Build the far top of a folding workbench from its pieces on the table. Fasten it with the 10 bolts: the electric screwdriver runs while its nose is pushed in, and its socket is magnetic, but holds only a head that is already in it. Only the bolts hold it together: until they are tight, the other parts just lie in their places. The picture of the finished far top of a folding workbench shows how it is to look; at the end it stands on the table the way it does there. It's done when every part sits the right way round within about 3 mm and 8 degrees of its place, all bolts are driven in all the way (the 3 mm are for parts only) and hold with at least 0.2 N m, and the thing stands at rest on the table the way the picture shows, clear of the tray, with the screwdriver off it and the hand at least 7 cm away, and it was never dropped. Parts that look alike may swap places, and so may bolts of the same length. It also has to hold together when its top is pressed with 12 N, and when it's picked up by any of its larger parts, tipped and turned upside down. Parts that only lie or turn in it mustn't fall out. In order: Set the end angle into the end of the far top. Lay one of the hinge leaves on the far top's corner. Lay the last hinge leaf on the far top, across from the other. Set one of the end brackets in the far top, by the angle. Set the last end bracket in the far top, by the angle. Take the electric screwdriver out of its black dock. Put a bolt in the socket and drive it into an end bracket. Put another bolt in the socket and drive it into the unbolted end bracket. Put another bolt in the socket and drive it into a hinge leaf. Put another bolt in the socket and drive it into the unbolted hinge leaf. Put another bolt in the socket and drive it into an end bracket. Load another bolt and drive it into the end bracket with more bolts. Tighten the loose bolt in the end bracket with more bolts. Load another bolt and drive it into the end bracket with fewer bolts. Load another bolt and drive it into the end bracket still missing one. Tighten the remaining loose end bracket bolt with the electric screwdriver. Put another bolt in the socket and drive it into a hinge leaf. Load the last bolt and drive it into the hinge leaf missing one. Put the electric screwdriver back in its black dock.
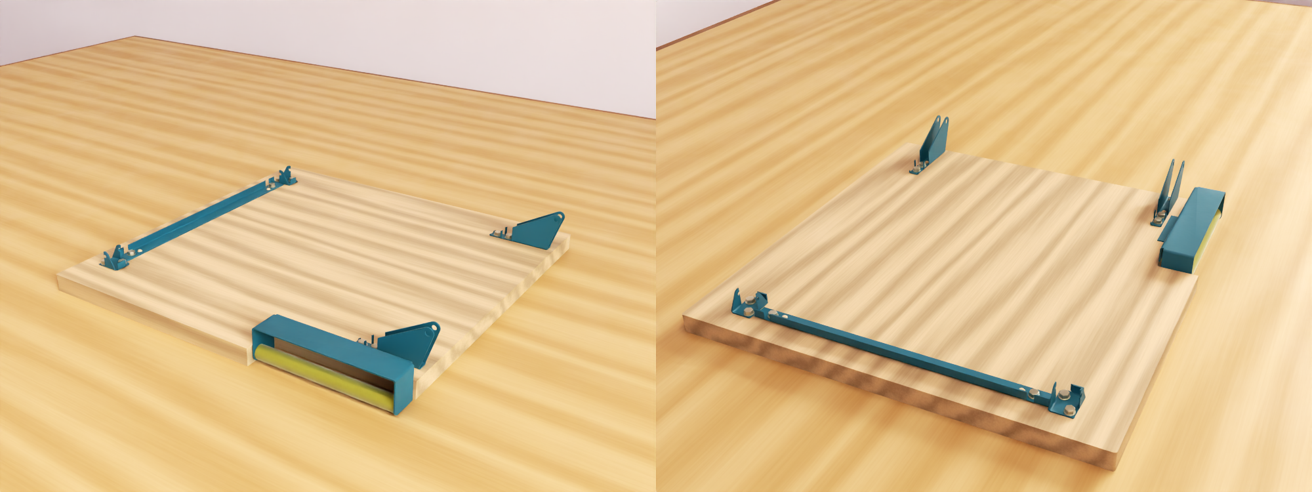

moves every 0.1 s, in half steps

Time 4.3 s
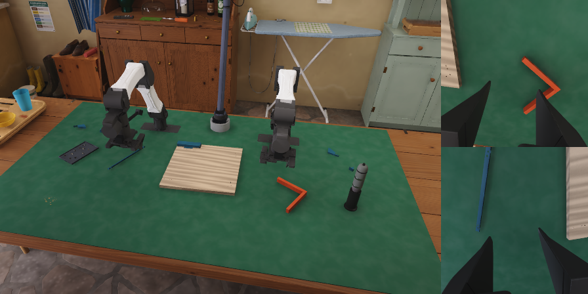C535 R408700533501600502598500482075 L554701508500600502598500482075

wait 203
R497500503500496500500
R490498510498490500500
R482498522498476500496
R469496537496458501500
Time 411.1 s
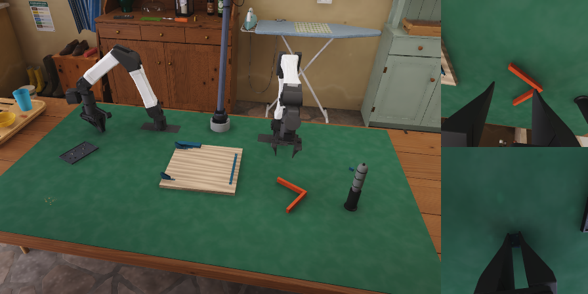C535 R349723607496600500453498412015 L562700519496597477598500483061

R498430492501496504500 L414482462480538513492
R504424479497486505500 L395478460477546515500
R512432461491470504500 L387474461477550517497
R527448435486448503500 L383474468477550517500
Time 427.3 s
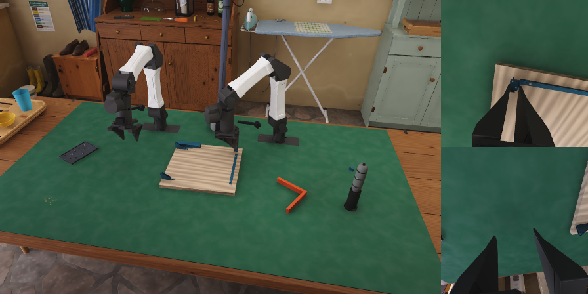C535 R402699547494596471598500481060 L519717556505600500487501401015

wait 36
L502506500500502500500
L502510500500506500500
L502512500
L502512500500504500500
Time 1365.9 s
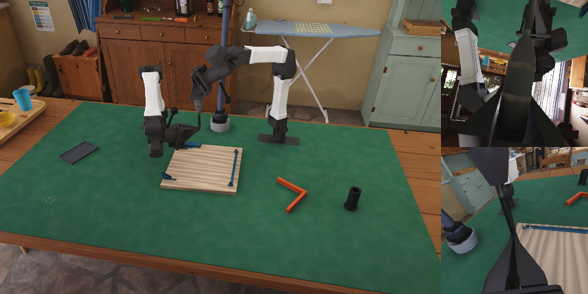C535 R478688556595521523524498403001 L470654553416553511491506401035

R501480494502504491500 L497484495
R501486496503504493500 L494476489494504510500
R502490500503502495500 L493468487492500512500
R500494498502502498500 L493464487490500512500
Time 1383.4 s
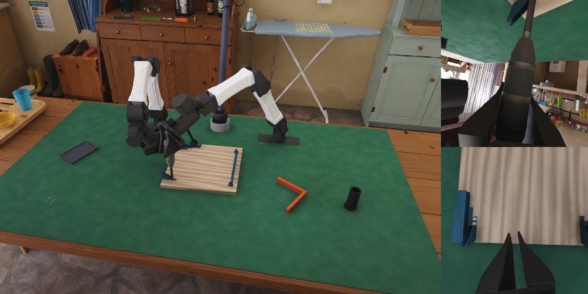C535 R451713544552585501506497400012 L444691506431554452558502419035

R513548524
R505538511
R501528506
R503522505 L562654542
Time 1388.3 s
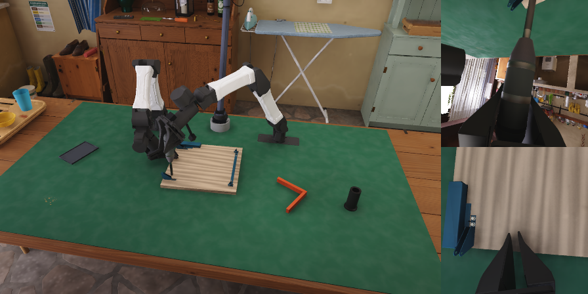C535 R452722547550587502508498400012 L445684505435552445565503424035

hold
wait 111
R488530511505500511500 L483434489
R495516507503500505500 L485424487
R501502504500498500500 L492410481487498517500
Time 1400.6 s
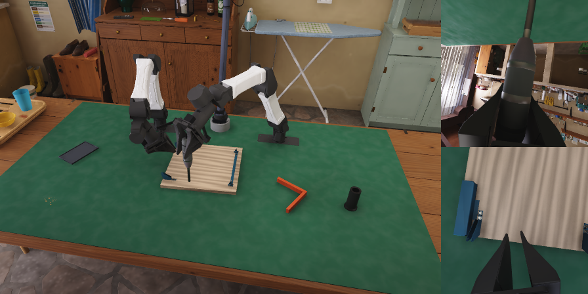C535 R449711546546589497519487403020 L468674481447553433580503440035

R434466496453452529505 L598420413483476514500
R423470496450444535500 L601420418482478512500
R417472496451440539505 L606420422482478512500
R409472495456438542500 L608420425482476512500
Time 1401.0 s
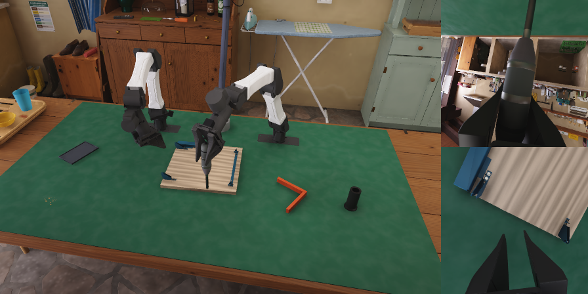C535 R436706546531594484553469421030 L486672469458553426587502451035

R403472499463440545504 L611424429482476512500
R398472500468440548500 L612426432482476510500
R394472503472438551504 L615426438482476510500
R393472505481438551500 L617426444481476508500
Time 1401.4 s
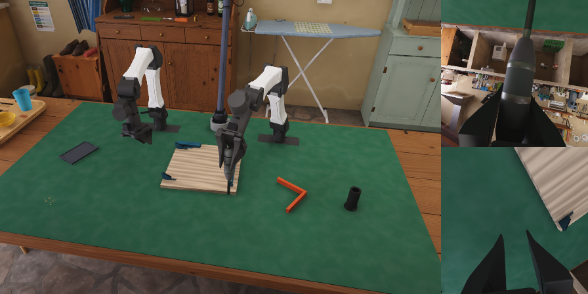C535 R418702546511596474585477453038 L507670459469552421594502465035

R395470507486442550500 L618426448481476508500
R411474505493452542500 L619426453481478508500
R433478504497464531500 L622426457481478506500
R458484503498478521500 L625426462481476506500
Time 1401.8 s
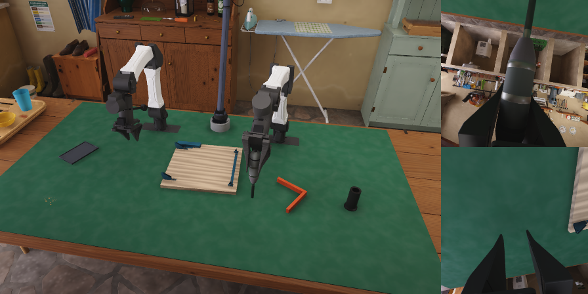C535 R405699547497596471597496477038 L525668453479553418597502476035

R478488503498490511505 L624426467480476504500
L625424473480476504500
R496494501498500502497 L624424477479476505500
L627422482478476503500
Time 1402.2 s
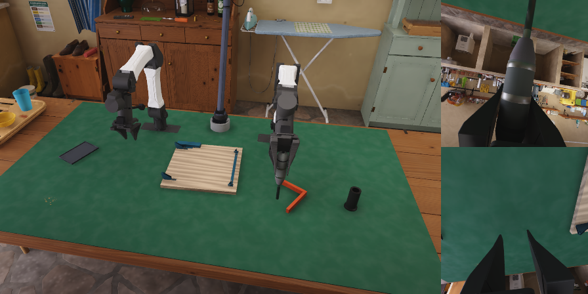C535 R403698547494595471598500482040 L550667450494553416600501494035

L629422490478476503500
L630426496480476500500
L631428498480476500500
L631430502480476500500
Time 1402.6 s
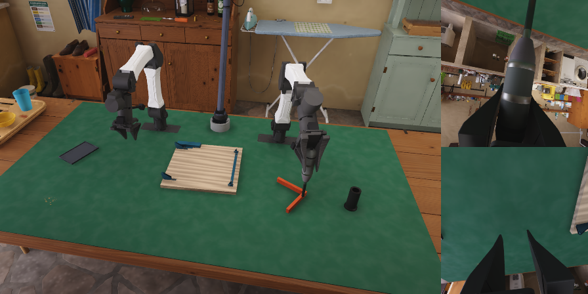C535 R403698547494595471598500481040 L572664450507553415600501508035

L631430508481476498500
L630428514481476498500
L627426519481476496500
L628422525479476496500
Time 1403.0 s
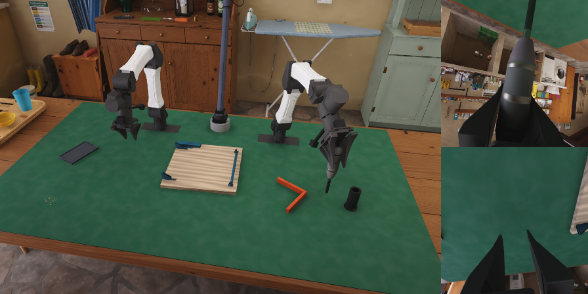C535 R403698547494595471598500481040 L594664455519554418597500523035

L625420530476476495500
L624418534476476495500
L622422541478474493500
L609434540480478492500
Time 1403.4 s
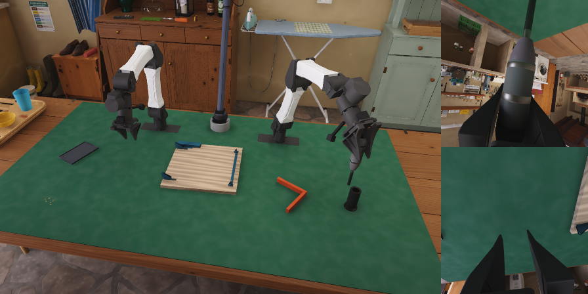C535 R403698547494595471598500481040 L615660462532553421592501538035

L593446533480482492500
L568464522482486492500
L542480507
L522484497
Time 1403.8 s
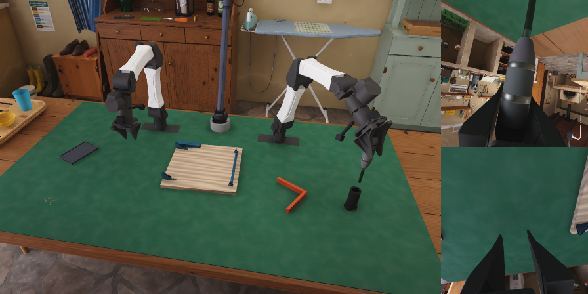C535 R403698547494595471598500481040 L625665468538553425589500545035

L510476492480500492500
L506462489
hold
hold
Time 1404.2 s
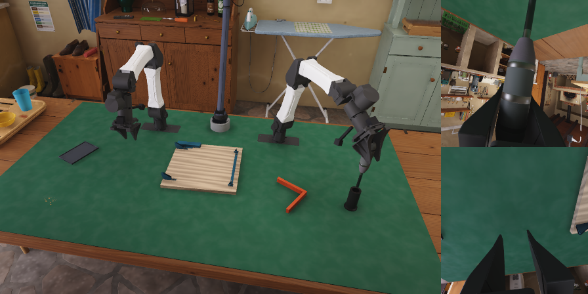C535 R403698547494595471598500481040 L625669468538554425589500545035

hold
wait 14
L507438486
L507446486479500490500
L505454487
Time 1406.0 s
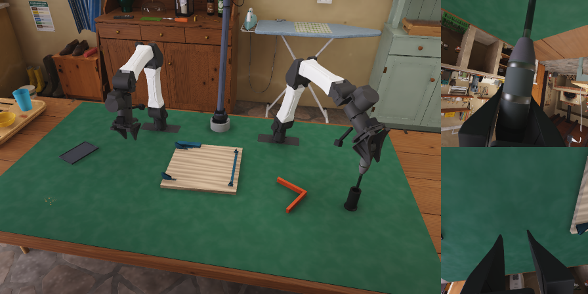C535 R403698547494595471598500481040 L625670468538554425589500545035

L507462486
L509470486478498493500
L509480484
L506496480
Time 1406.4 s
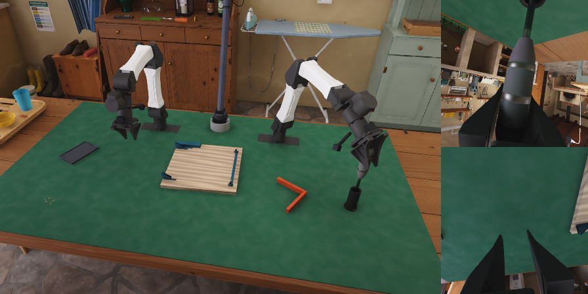C535 R403698547494595471598500481040 L625676468538554424589501545035

L508510482482500492500
L508514482
L511508483
L512498481
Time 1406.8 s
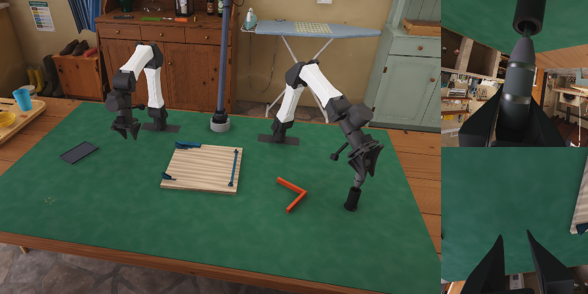C535 R403698547494595471598500481040 L625687468538554425589501545035

L507488478
L507478478
L512468479
L508468480484500493500
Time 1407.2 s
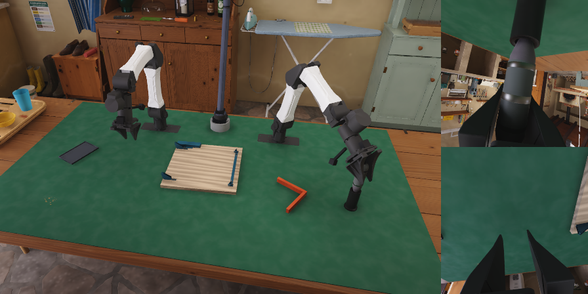C535 R403698547494595471598500481040 L625692468538554425589501545035

L506474482487500495500
L508482488491500496500
L504492491493500497500
L501500494498500498500
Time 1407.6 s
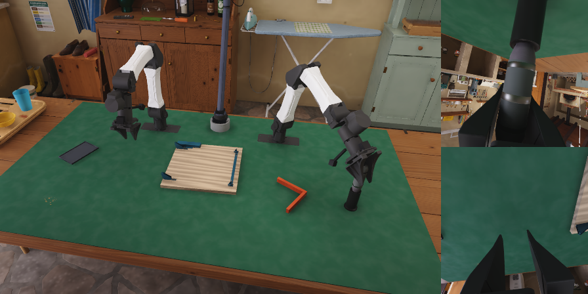C535 R403698547494595471598500481040 L625693468537554425589501545035

L501504496500500498500
L504506499
hold
hold
hold
L502506500500500500500
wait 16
L502504498500500500527
L500502498
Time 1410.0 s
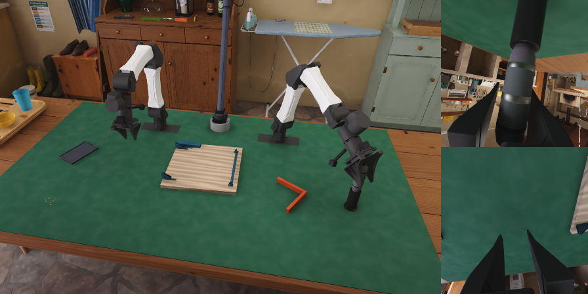C535 R403698547494595471598500481040 L625693468537554425589501545060

hold
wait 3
L499498504
L493492514
L482482529
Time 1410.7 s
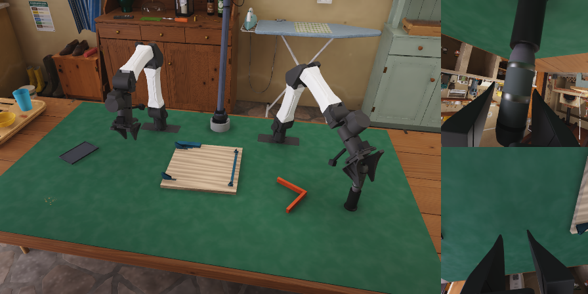C535 R403698547494595471598500481040 L624693469537554425589501545062

L476468548502500500500
L468458560
L466452567
L467446567
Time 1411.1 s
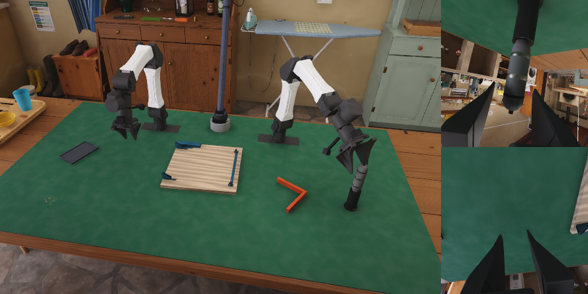C535 R403698547494595471598500481040 L619686479537554425589501545062

L469436566500500500500
L474436559
L480446547
L485464532
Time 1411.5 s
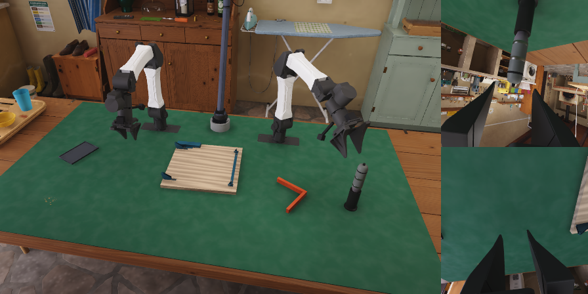C535 R403698547494595471598500481040 L615676488537554425589501545062

L491478516500500500500
hold
hold
hold
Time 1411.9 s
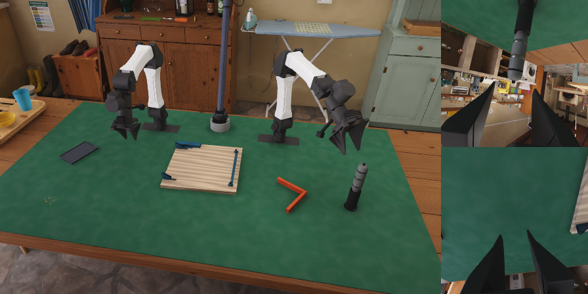C535 R403698547494595471598500481040 L614675489537554425589501545062

hold
hold
hold
hold
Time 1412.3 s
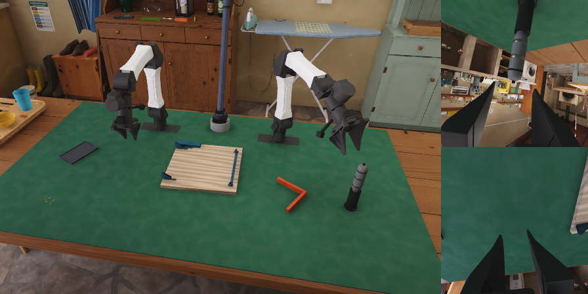C535 R403698547494595471598500481040 L614675489537554425589501545062

hold
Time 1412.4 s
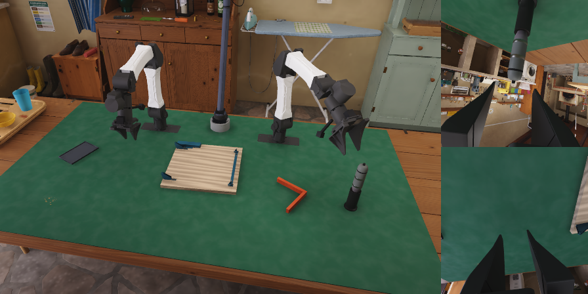C535 R403698547494595471598500481040 L614675489537554425589501545062

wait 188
R498498500
done
